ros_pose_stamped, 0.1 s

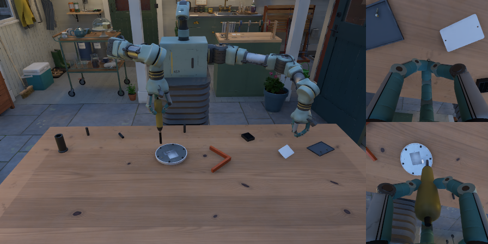R 579 -110 1038, -2 -1 -100, -26 -97 1, 24, tips 0 -19 145, 19 10 145, -16 9 145. L 477 569 836, 0 0 -100, 68 -74 0, 0, tips 0 5 143, 5 0 143, -5 -4 143. Base. Camera 1535 1 1545, -86 -1 -51, 0 100 -1
right_pose: {position: {x: 0.5788, y: -0.1097, z: 1.0383}, orientation: {x: 0.991, y: -0.130, z: -0.009, w: 0.005}}
right_gripper: {position: 0.0236}
right_thumb: {thumb_x: 0.0000, thumb_y: -0.0193, thumb_z: 0.1450}
right_index: {index_x: 0.0186, index_y: 0.0102, index_z: 0.1447}
right_middle: {middle_x: -0.0163, middle_y: 0.0094, middle_z: 0.1448}
left_pose: {position: {x: 0.4775, y: 0.5691, z: 0.8356}, orientation: {x: -0.932, y: -0.364, z: 0.002, w: 0.000}}
left_gripper: {position: 0.0000}
left_thumb: {thumb_x: 0.0000, thumb_y: 0.0051, thumb_z: 0.1428}
left_index: {index_x: 0.0049, index_y: -0.0005, index_z: 0.1428}
left_middle: {middle_x: -0.0047, middle_y: -0.0038, middle_z: 0.1434}
base: {forward: 0.0000, left: 0.0000, turn_left: 0.000}

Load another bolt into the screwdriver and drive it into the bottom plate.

right_pose: {position: {x: 0.5786, y: -0.1097, z: 1.0394}, orientation: {x: 0.991, y: -0.130, z: -0.009, w: 0.004}}
right_gripper: {position: 0.0090}
right_thumb: {thumb_x: 0.0030, thumb_y: 0.0087, thumb_z: 0.1280}
right_index: {index_x: -0.0147, index_y: -0.0125, index_z: 0.1177}
right_middle: {middle_x: 0.0114, middle_y: -0.0066, middle_z: 0.1241}
left_pose: {position: {x: 0.4773, y: 0.5689, z: 0.8358}, orientation: {x: -0.932, y: -0.364, z: 0.001, w: 0.001}}
left_gripper: {position: 0.0321}
left_thumb: {thumb_x: 0.0000, thumb_y: -0.0163, thumb_z: 0.1271}
left_index: {index_x: -0.0240, index_y: 0.0140, index_z: 0.1158}
left_middle: {middle_x: 0.0246, middle_y: 0.0140, middle_z: 0.1155}
base: {forward: 0.0000, left: -0.0003, turn_left: 0.000}
